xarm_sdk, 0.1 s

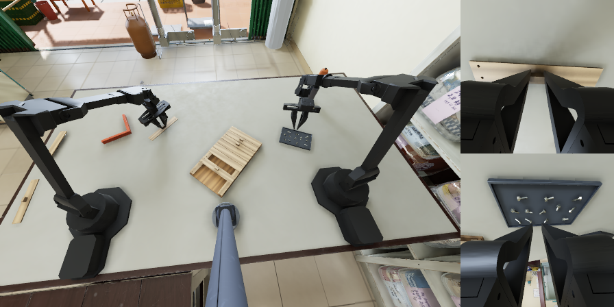R 357 -362 61, -52 9 -85, -30 -95 8, 12. L 464 281 19, 0 1 -100, -74 67 0, 17. Head -6 60. Camera -94 -7 652, 50 -5 -87, -10 -100 0
right.set_servo_cartesian([356.7, -361.6, 61.0, 174.7, 31.5, -20.2])
right.set_gripper_position(150)
left.set_servo_cartesian([463.7, 281.4, 19.3, 179.9, 0.6, -132.0])
left.set_gripper_position(215)
head.move(-5.6, 60.0)

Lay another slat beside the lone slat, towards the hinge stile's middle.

right.set_servo_cartesian([360.1, -393.6, 52.4, 178.2, 35.5, -18.9])
right.set_gripper_position(153)
left.set_servo_cartesian([463.7, 281.4, 19.4, 179.9, 0.5, -132.0])
left.set_gripper_position(161)
